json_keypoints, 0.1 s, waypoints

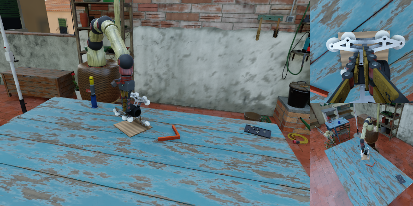R 628 514 146, 1 -1 -100, -56 -83 1, 7. Base. Camera 1635 923 664, -89 -21 -41, -24 97 2
{"arm": {"points": [627.4, 516.0, 265.9, 635.8, 525.6, 145.8, 620.8, 503.3, 146.0]}, "base": [0.0, 0.0, 0.000]}

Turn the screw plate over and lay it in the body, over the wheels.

{"arm": {"points": [626.6, 514.4, 262.6, 633.7, 522.2, 142.6, 622.6, 505.5, 142.5]}, "base": [-0.2, -0.7, 0.000]}
